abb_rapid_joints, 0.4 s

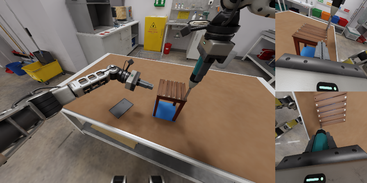R joints 117 51 -97 105 -70 100 -19, 408 -222 340, -1 -1 -100, 96 -27 0, 34. L joints 63 21 -70 69 -43 62 -80, 477 -68 223, -24 -94 -25, -97 24 4, 2. Torso joints 414. Base. Head 0 44. Camera 121 0 531, 72 0 -70, 0 -100 0
T_ROB_R: MoveAbsJ [116.7,50.9,-96.9,105.4,-70.1,99.9,-19.1], vmax, fine, tool0;
T_ROB_R: g_MoveTo 34.0;
T_ROB_L: MoveAbsJ [63.4,21.3,-70.2,69.2,-42.6,61.6,-80.4], vmax, fine, tool0;
T_ROB_L: g_MoveTo 1.7;
Set_torso [414.2];
Set_base [0.0,0.0,0.0];
Set_head [-0.1,44.1];

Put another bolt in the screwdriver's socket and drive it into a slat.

T_ROB_R: MoveAbsJ [116.4,51.1,-97.0,105.6,-70.5,99.3,-19.1], vmax, fine, tool0;
T_ROB_R: g_MoveTo 1.1;
T_ROB_L: MoveAbsJ [60.9,15.5,-68.6,64.5,-41.3,63.0,-86.0], vmax, fine, tool0;
T_ROB_L: g_MoveTo 0.0;
